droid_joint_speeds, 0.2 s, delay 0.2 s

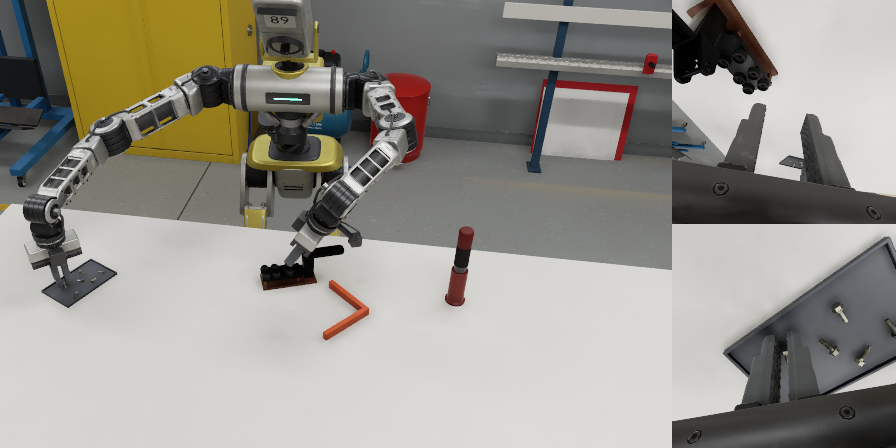R joints 73 50 -73 41 -99 84 134, 523 -512 16, 0 0 -100, -58 82 0, 8. L joints 97 14 -104 46 -47 82 95, 560 50 148, -19 -46 -87, 93 -37 0, 32. Torso joints 322. Base. Camera 1684 150 1055, -81 -1 -59, -3 100 2

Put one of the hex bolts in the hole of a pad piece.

[0.03, 0.09, 0.01, 0.18, 0.01, 0.06, 0.02, 1.00, 0.00, 0.00, 0.00, 0.00, 0.00, 0.00, 0.00, 0.71, 0.000, 0.000, 0.000, 0.00]
